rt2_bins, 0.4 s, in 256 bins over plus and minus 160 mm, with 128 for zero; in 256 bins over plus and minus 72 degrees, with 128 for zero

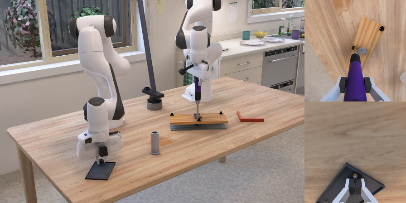R 459 -636 20, 0 0 -100, 14 99 0, 2. L 431 -29 267, -1 0 -100, -97 26 1, 30. Camera 1762 -1279 768, -77 55 -31, 59 81 -2

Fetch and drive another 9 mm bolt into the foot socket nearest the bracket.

0 127 129 127 128 128 129 254 128 128 128 128 128 128 255
